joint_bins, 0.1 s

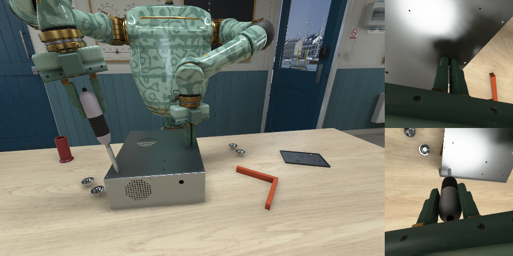R joints 98 31 -98 68 -107 99 -14, 571 -195 267, -7 15 -99, -32 93 16, 31. L joints 89 12 -111 84 108 -79 115, 461 31 120, 0 -1 -100, -32 95 -1, 5. Torso joints 369. Base. Camera 981 -33 364, -93 13 -35, 14 99 -1

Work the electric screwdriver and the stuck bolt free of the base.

129 127 127 130 126 128 130 0 128 128 128 128 128 128 128 7 128 128 128 128
